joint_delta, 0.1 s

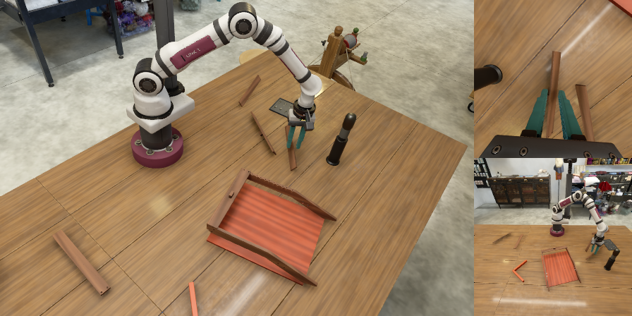R joints -43 49 87 -14 52 -99, 337 319 45, 0 0 -100, -77 -63 0, 22. Camera 682 -484 829, -41 56 -72, 75 65 8

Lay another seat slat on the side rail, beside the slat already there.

R499510498503491499500
